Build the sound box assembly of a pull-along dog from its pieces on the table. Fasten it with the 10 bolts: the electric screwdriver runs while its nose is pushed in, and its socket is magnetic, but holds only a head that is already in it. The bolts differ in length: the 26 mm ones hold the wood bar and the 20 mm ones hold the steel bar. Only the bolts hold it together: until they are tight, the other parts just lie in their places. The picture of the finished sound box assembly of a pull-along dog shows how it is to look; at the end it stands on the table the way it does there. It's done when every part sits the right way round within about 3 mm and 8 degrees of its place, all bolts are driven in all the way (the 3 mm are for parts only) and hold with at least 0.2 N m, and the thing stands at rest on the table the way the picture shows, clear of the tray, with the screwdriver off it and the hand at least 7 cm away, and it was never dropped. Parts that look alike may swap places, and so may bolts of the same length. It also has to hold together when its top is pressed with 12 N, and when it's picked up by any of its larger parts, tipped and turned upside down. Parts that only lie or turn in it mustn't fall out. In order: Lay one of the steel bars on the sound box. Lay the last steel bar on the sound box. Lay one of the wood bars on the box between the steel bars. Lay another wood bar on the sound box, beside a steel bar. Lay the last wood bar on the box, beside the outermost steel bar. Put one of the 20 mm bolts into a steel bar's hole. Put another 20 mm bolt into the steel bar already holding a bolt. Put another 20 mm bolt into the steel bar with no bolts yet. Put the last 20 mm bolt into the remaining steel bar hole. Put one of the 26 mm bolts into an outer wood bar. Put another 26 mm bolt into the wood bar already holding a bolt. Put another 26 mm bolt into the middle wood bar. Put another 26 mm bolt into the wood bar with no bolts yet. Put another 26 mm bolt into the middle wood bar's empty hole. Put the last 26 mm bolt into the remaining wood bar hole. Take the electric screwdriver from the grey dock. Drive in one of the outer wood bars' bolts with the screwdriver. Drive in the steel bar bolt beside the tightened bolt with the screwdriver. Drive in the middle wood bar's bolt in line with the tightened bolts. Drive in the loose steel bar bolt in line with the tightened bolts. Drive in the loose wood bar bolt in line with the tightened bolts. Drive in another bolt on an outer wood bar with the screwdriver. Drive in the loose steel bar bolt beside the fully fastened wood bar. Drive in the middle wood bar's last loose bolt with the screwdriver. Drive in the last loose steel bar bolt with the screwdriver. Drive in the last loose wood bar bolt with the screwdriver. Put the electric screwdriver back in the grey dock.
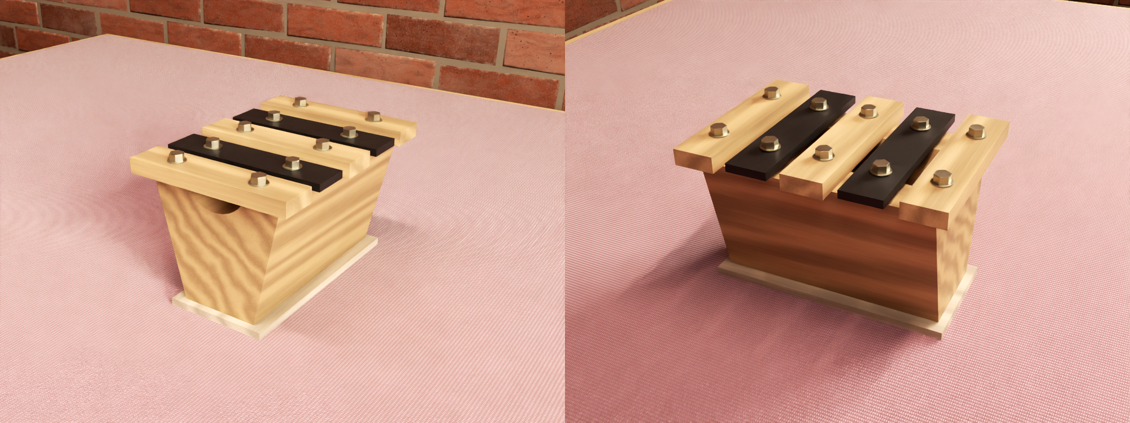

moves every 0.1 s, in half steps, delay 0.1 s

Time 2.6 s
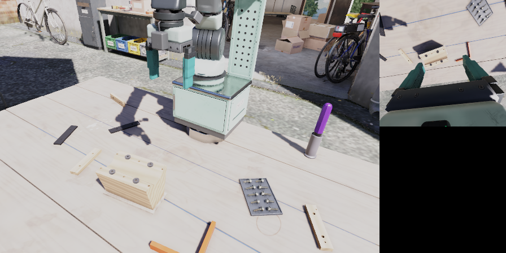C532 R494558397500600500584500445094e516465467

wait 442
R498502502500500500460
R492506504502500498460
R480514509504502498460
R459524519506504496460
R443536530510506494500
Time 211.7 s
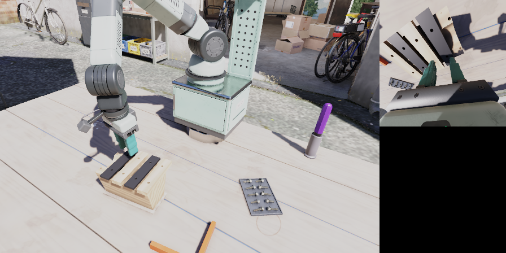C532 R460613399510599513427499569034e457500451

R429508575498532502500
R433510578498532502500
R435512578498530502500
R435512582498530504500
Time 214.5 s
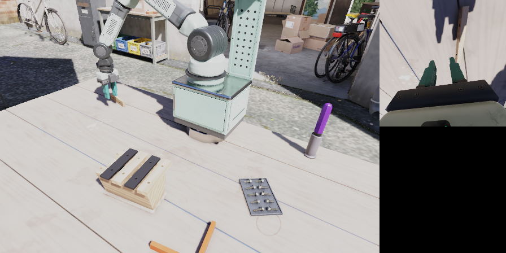C532 R408635535501600499564500577034e456510532

R504520556502516502500
R503518534502510502500
R501510518
R500506506500502500500
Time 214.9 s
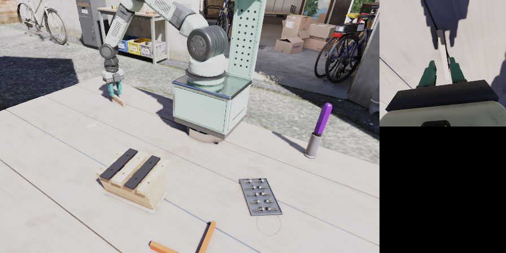C532 R410639547500600500573500568034e458514538

hold
hold
hold
hold
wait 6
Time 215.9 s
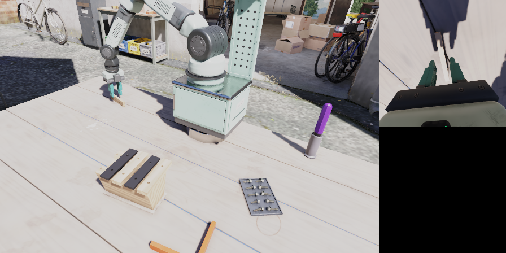C532 R410639548500600500574500567034e458515538

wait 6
R502502500
R502508502
R502514502
R502518502
R502518500
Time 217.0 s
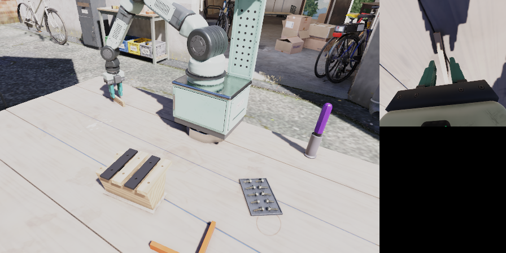C532 R410641548500600500574500567034e457516538

R502516500
R500510500
R500504500
hold
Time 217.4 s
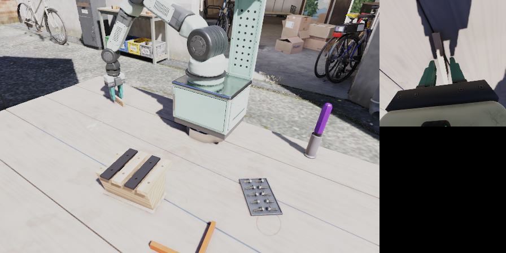C532 R410644548500600500574500567034e456519539

R500500500500500500466
hold
hold
hold
hold
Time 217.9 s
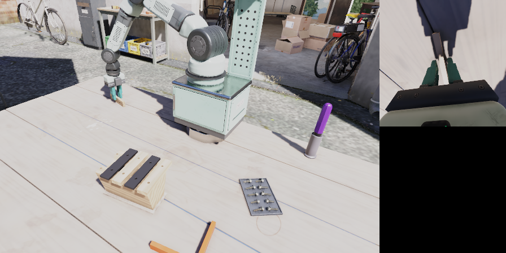C532 R410644548500600500574500567018e456519539

hold
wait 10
R498500500502500498500
R498498500506500494500
R496498498510500488500
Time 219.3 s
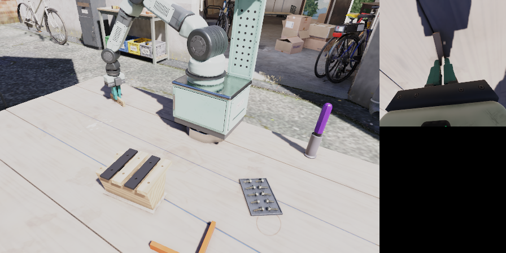C532 R410644548500600500574500567011e456519538

R496498498517500483500
R496500496521500477500
R496500496525500475500
R494500494527500473500
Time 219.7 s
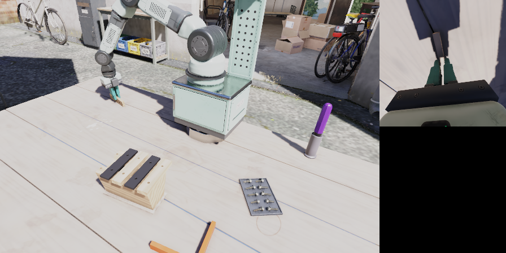C532 R409644548512599511573484566011e449520530

R494500494529500471500
R494502496527500471500
R494502496525500473500
R496502496521500479500
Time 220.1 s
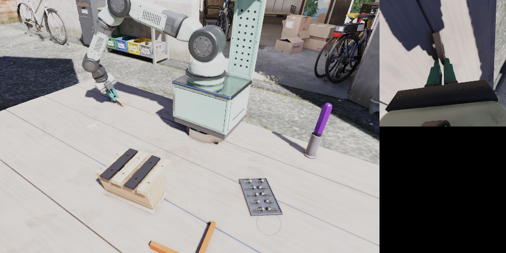C532 R408644547531591528567458561011e440528516

R498502496517500485515
R500502498508500490504
R500502500502500496508
R498500500498500502500
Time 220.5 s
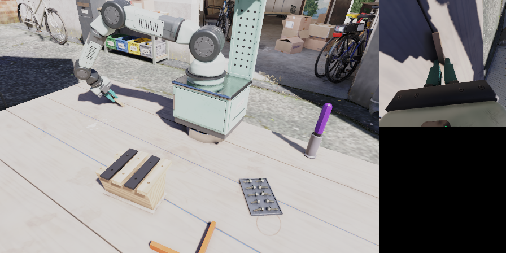C532 R408644546542582538561443555021e436535510

R498500498496500504500
R498500498492500510505
R498502498487500514508
R500502500483500517500
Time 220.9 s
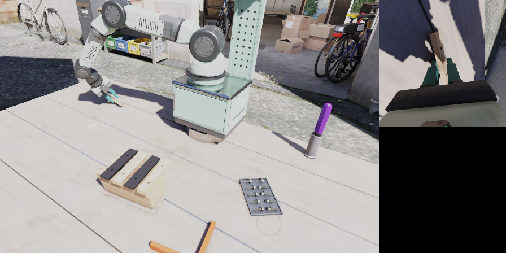C532 R407644546539585535563448557027e437532512

R498504498481500519504
R498504498479500523500
R498504498477500525504
R498504498475500525500
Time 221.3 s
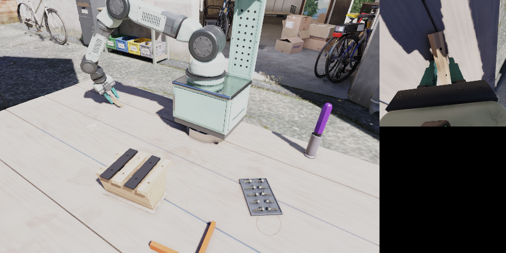C532 R407645545527593525569463562032e441527518

R498504498475500525504
R498504498477500523500
R498504498481500521504
R498504498483500517500
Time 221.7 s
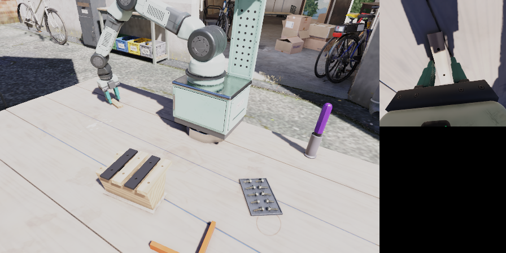C532 R407646545510599509573487567040e448522529

R498502498487500514500
R500502498492500508500
hold
hold
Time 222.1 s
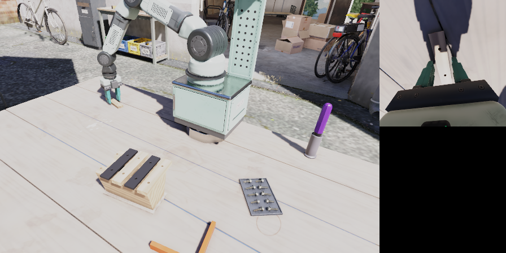C532 R406647545500600500574500567044e453521536

hold
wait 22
R498502500
hold
R500502500
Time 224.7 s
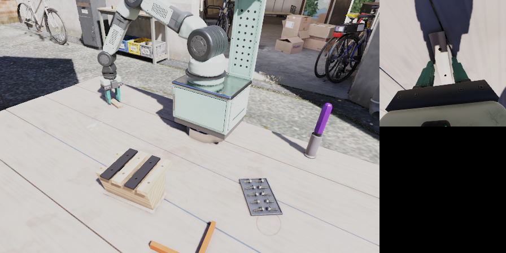C532 R406647545500600500574500567044e453521536

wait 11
R500500500500500500476
hold
hold
hold
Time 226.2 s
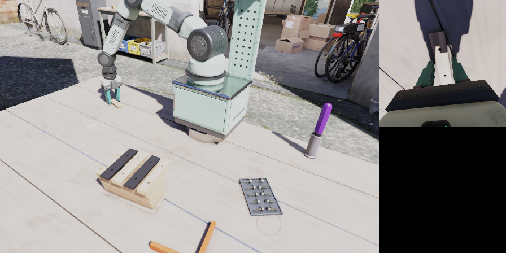C532 R406647545500600500574500567035e453522536

hold
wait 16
R500496500
R500490498
R498480490500502500500
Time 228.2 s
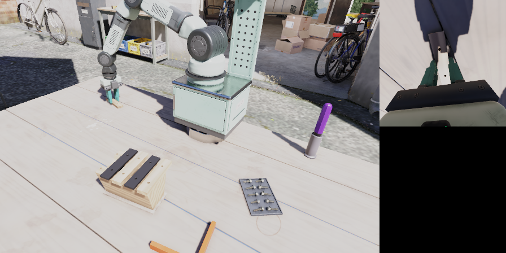C532 R406647545500600500574500567030e453521536

R501472476500506500500
R502468452500510500500
R504468432500516500500
R507468414500518498500
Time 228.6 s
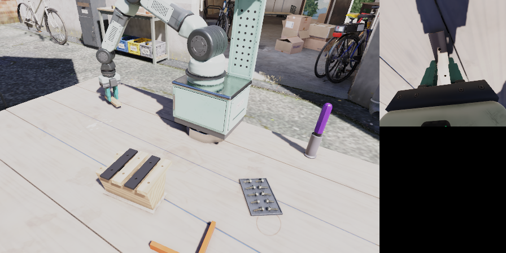C532 R406642540499600500577500564030e453516533

R510468400500522498500
R512472396500522500500
R514478396500522500500
R514478394500522500500
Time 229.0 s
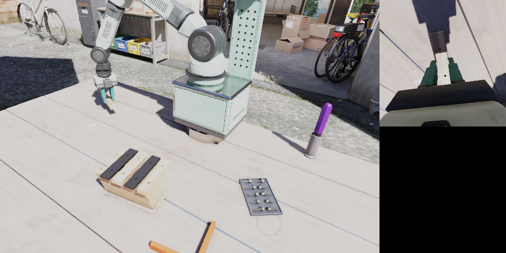C532 R408635520500600500585500552030e451507518

R514476392498522498500
R518476397498522498500
R522480399500522500500
R524480395500522500500
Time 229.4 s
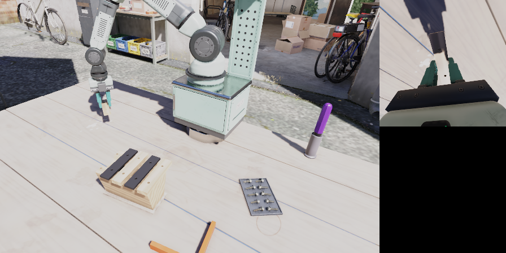C532 R411631499500600500593500538030e450501503

R522480397500522500500
R524478397500522500500
R526478397500522500500
R530480397500522498500
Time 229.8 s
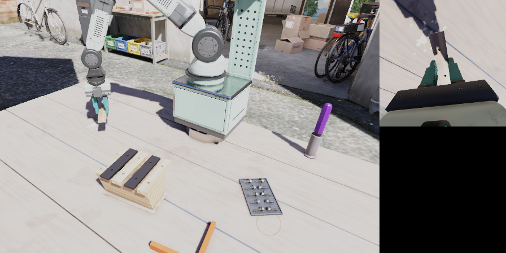C532 R415626477500600500597500523030e452495485

R532484399500522498500
R534484401500522500500
R536482397500522500500
R536482401500522500500
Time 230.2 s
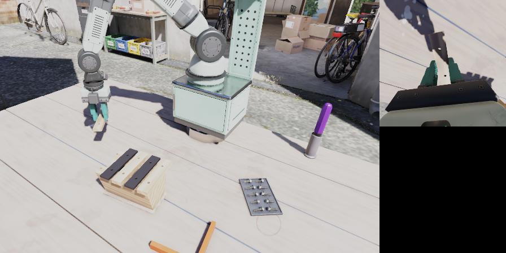C532 R421623455500600500600500506030e457492469

R538482403498522500500
R540484403498522500500
R540484399500522500500
R542484397500524500500
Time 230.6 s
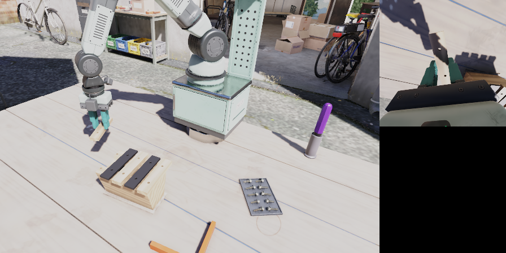C532 R429619435500600500600500490030e464490456

R542484401500522500500
R546488400500522500500
R546492402500522500500
R541498411500522500500
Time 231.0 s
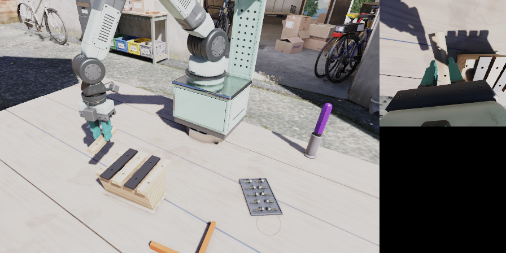C532 R437616414500600500597500474030e473490443

R537502423498520500500
R530512445500514500500
R519516465500508500500e517516469
R509514482500504500500
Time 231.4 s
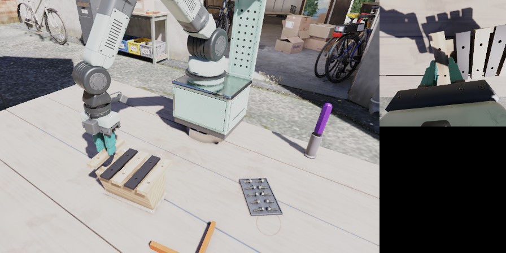C532 R445616398500600500592500461030e480493433

R504510492
hold
R500502500
hold
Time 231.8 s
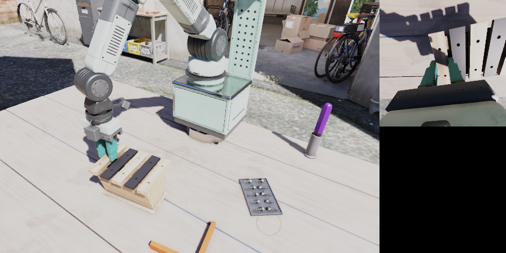C532 R446619395500600500591500459030e481495430

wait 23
R500504502
R502506502
R502508502
R500506500
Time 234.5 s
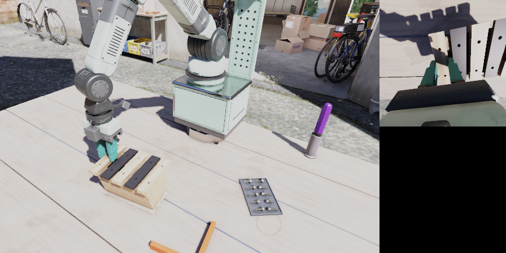C532 R446619396500600500591500460030e480495430

R500504500
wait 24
R500500500
R500498500
hold
R500498500500500500515
R500498500500500500505
hold
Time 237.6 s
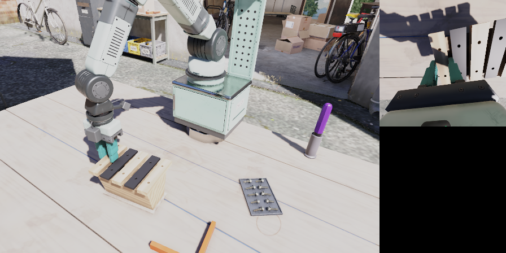C532 R446620396500600500591500459030e480496429

hold
hold
hold
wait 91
R500496500
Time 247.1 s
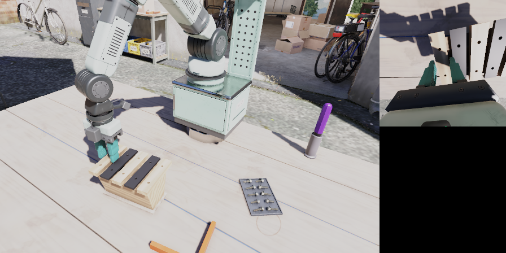C532 R446620396500600500591500459035e480495430

R502490500
R506480500500498500500
R512472498502494500500
R528470493508484498500
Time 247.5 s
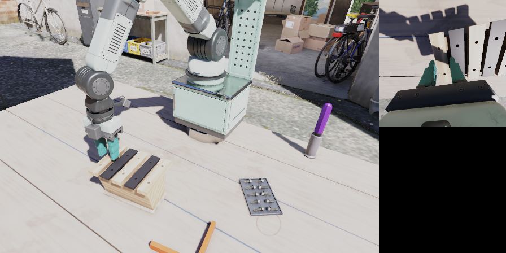C532 R447617396500600500592500460035e481494430

R548476488514472495483
R571486483518460495500
R589494481522452495500
R597500482526448497500
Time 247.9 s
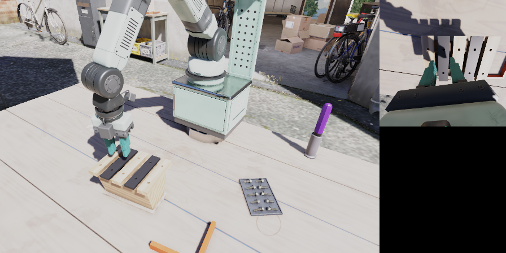C532 R458613393502599511598500482028e488492429

R599500482528446501500
R601500480528444503500
R603502482528444505500
R603508484526446507500
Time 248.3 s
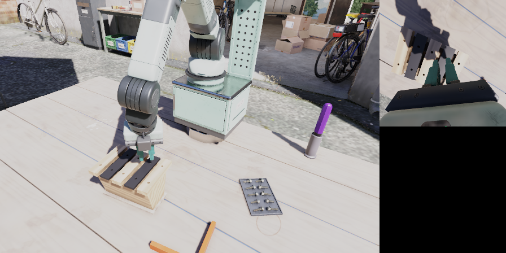C532 R479613389494595530598500521018e501494421

R603512484524446511500
R601518488524446513500
R603522488521446515500
R601530488519448517500
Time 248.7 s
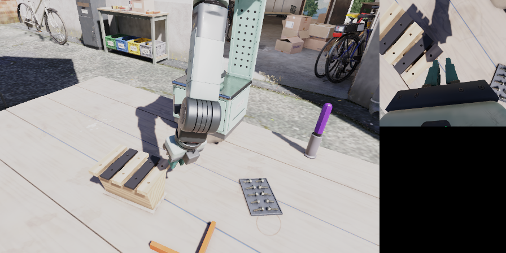C532 R500616385473588539582500557018e518499413

R597534487519448519500
R596538489517448521500
R596538493515448521500
R594538495511450522500
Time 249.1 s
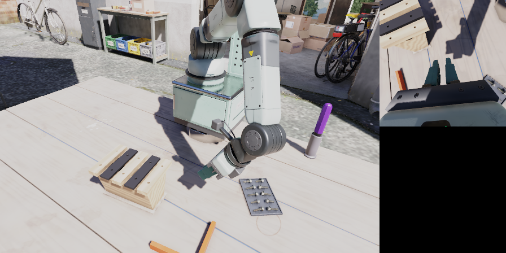C532 R520623383447577536556500583018e539509408

R592540495509450522500
R594542493507448524500
R592542493507448524500
R588540497503450524500
